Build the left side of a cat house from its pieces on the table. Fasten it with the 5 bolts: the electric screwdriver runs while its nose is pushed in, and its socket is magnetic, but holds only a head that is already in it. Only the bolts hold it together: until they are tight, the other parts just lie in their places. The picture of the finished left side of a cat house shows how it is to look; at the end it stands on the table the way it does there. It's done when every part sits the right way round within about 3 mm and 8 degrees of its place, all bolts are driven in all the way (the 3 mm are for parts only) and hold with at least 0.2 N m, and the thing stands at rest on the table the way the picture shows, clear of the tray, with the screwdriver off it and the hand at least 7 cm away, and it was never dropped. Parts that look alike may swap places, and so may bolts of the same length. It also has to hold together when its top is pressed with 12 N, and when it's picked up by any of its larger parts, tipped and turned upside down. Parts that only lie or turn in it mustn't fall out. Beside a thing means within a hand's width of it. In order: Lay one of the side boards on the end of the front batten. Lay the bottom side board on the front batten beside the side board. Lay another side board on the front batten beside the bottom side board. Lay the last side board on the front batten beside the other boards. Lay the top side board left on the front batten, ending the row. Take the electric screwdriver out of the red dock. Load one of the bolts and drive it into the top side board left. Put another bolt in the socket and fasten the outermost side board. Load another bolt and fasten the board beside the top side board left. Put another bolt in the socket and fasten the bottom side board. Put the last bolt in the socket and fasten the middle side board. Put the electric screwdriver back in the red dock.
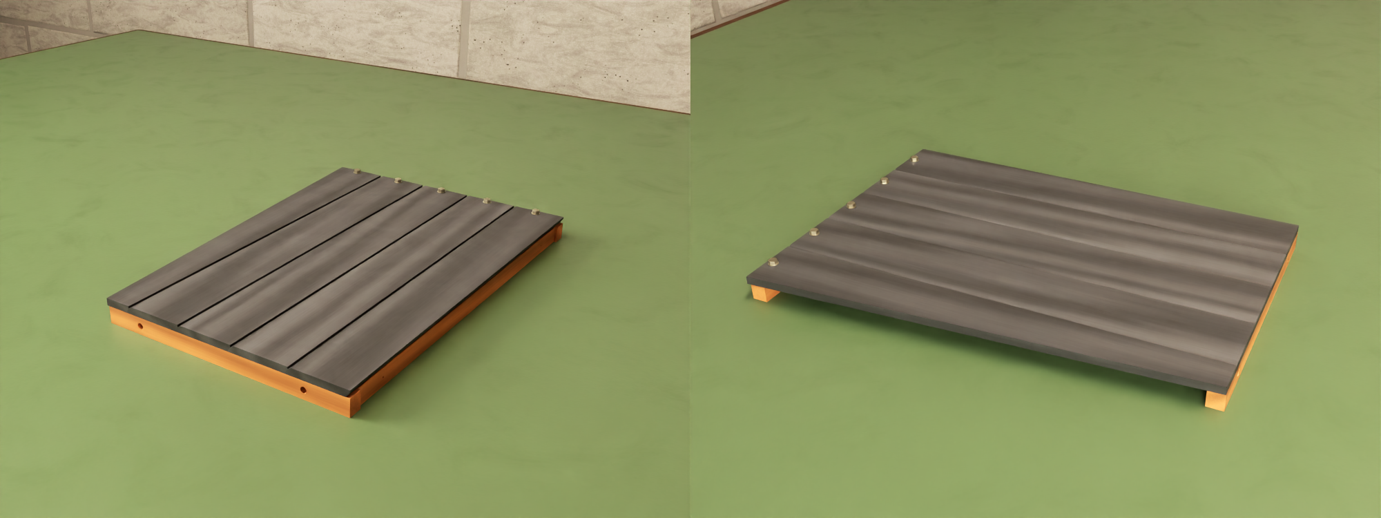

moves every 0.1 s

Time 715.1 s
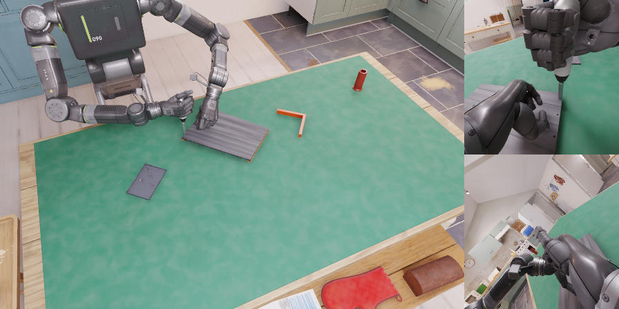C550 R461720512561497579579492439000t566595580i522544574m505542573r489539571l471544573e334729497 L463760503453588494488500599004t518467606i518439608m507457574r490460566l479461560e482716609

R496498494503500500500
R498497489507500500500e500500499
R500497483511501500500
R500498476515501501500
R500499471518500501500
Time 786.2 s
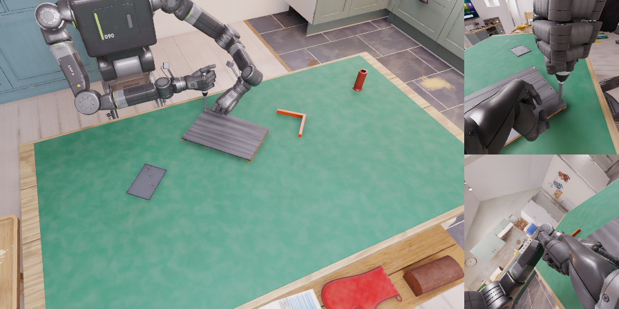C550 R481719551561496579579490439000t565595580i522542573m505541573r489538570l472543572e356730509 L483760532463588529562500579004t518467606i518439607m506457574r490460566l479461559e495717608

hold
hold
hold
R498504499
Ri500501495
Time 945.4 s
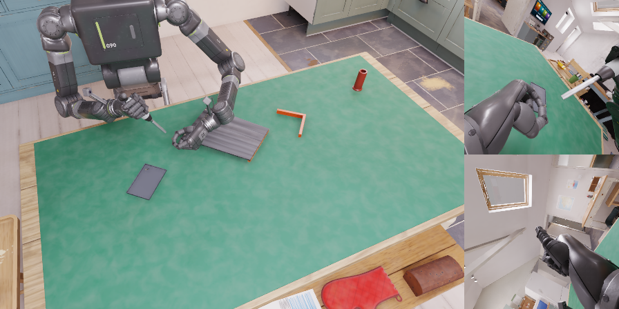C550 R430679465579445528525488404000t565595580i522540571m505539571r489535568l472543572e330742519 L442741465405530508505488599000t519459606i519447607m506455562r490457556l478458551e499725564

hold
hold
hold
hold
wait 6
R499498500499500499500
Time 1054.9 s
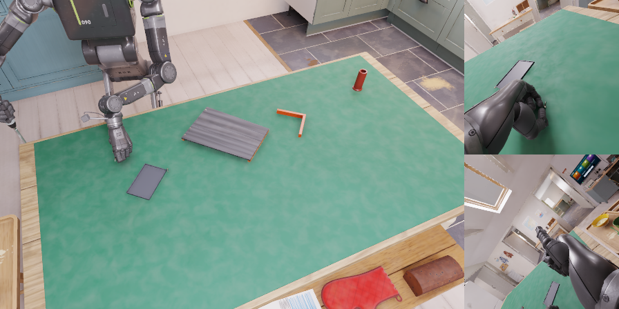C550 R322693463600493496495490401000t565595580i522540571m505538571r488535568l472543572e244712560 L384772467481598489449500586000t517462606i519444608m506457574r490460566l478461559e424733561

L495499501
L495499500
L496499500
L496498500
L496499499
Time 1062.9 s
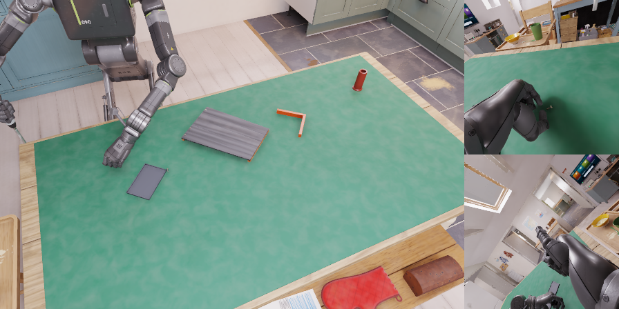C550 R322693463600493496495490401000t565595580i522540571m505538571r488535568l472543572e244712560 L381767462471594520557500582004t517467606i518440608m506456574r490460566l478461559e437716545

L493505505500496500500
L494507504500496500500
L495507503
L498507502
L500506501
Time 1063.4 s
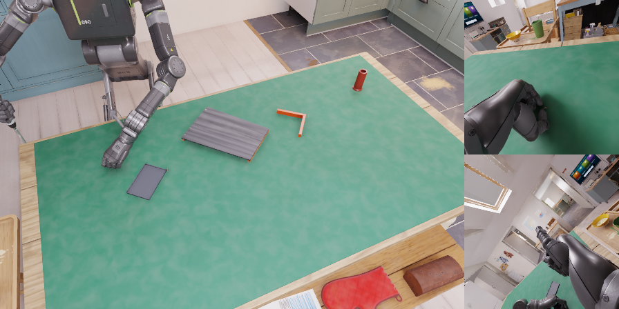C550 R322693463600493496495490401000t565595580i522540571m505538571r488535568l472543572e244712560 L379771463471594518553500585004t517467606i518440608m506456574r490460566l478461559e436718547

hold
L500500501
hold
hold
L501499501
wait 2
L501500501
L500501501t500499500
L500502502t500497499i500503499m500500499r500500499
Lt500494498i501505498m500500497r500500497l501499498
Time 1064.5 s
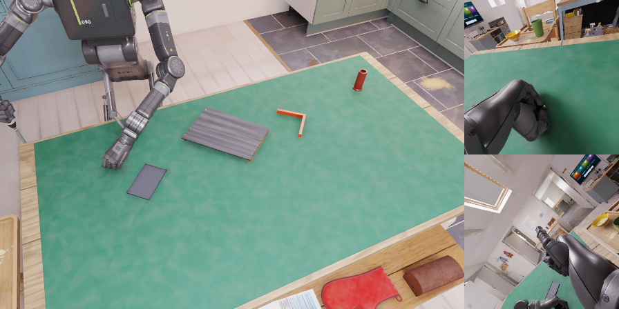C550 R322693463600493496495490401000t565595580i522540571m505538571r488535568l472543572e244712560 L379772463470594518553500585003t518466606i518440608m506456574r490460566l478461559e436719547

Lt501492496i502507496
Lt501493497i501506497m500500497r500500497l501499497
Lm500500497r500500497
L500499501m500500497r500500497l500500498
L500500501t500497499i500503499m500500497r500500497l500500498
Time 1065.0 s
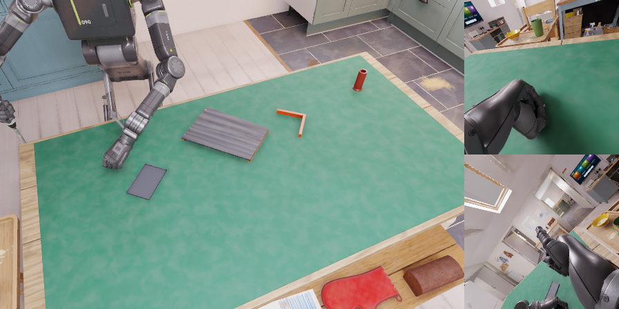C550 R322693463600493496495490401000t565595580i522540571m505538571r488535568l472543572e244712560 L379772463470594518553500585000t518460603i519446605m506456569r490460561l479460556e436719547

Lt500496499i501504499m500500497r500500497l500500498
Lm500500497l500499498
Li501505499m500500497r500499497l500499498
Lt500495498m500500497l500499498
Lm500499498l500499498
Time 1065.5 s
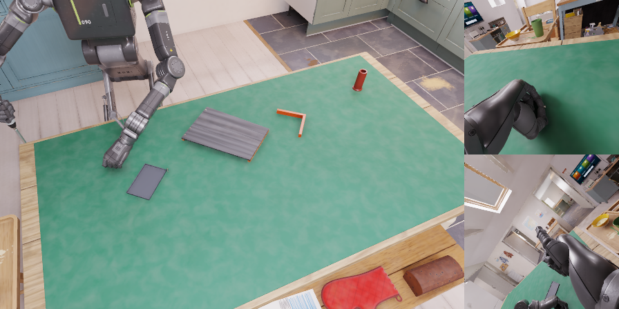C550 R322693463600493496495490401000t565595580i522540571m505538571r488535568l472543572e244712560 L379772463470594518553500585000t518460604i520447606m506456564r490459557l478459552e436719547

Lt500494498r500499499
Lm500499499
Lr499499499
Li500505497r499499499
Le491509504
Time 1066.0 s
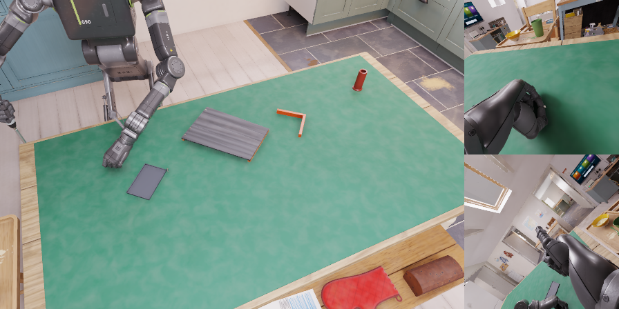C550 R322693463600493496495490401000t565595580i522540571m505538571r488535568l472543572e244712560 L379772463470594518553500585000t518460605i519447607m506455563r490458556l478458551e436719547

Lt501492496i501507496r500499500
L501501501t501488493i502511493m500500501
L501501501500500499500t502487493
L501499501t502487492i503512492
L500497501
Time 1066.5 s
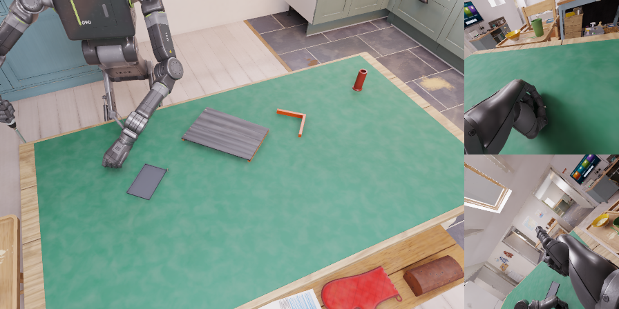C550 R322693463600493496495490401000t565595580i522540571m505538571r488535568l472543572e244713560 L379772463471594518553500585000t518459605i520447607m506455563r490457556l478458551e434721548

L500494501m500500499
L501491501
L501492501
hold
hold
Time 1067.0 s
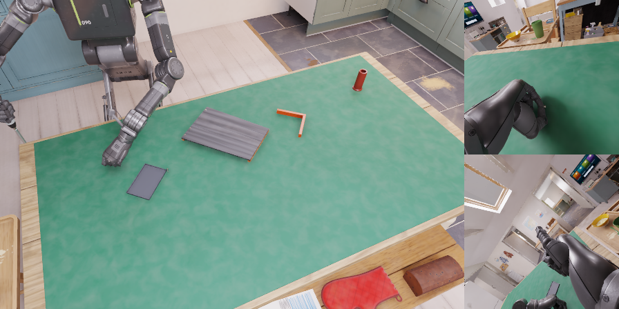C550 R322693463600493496495490401000t565595580i522540571m505538571r488535568l472543572e244713560 L378770463471594518553500585000t518459605i519447607m506455562r490457556l478458551e434720548

hold
hold
hold
L501499501
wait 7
L501497501
L501493501500499501500
L502487502502498504500
L506477505504496508500
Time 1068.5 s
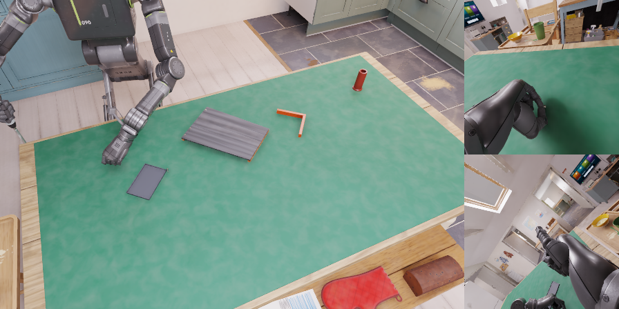C550 R322693463600493496495490401000t565595580i522540571m505538571r488535568l472543572e244713560 L379767464468593519551500586000t518459605i519447607m506455562r490457556l478458551e435720548

R503498502 L511469511506494513500
R508497506499499500500 L520468520508491517500
R517496511499497498500 L527474529510490520500
R530495517500496495500 L532480534511489521500
R540494522500495492500 L534485537511490521500
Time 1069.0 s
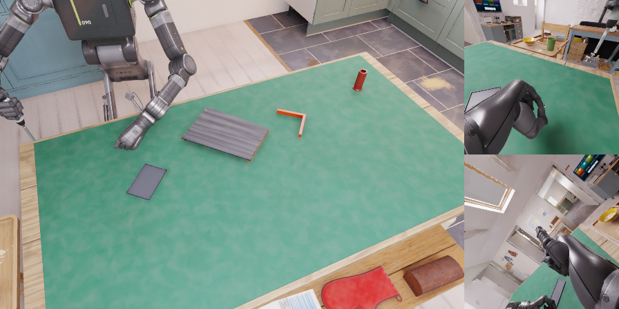C550 R330692467599488500498490400000t565595580i522540571m505538571r488535568l472543572e246715560 L389753475438575524536500593000t518459605i519447607m506455562r490457556l478458551e447725560

R546492525500494491500 L537489539510490520500
R547491526499493490500 L538491540509491519500
R547490526499493490500 L537491540509491518500
R548491526499493491500 L534490539509491518500
R548491526500494491500 L527487535509491519500
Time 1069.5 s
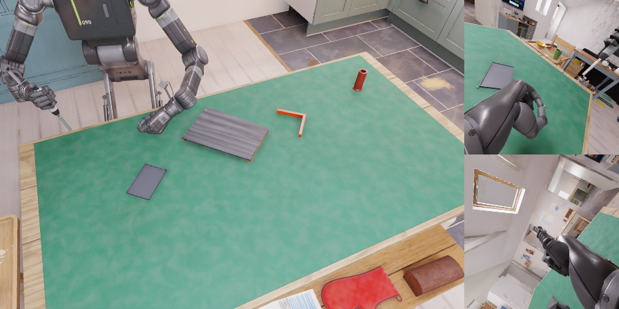C550 R354687480595471511508488401000t565595580i522540571m505538571r488535568l472543572e259726559 L407747494415548521521494598000t518459605i519447607m506455562r490457556l478458551e458729584

R548491525500494491500 L517486528508492517500
R550491526500494490500e541520500 L508486517507494513500
R551491525499493490500 L503489509505497509500
R551491525499493490500
R550492525500494491500e550516505
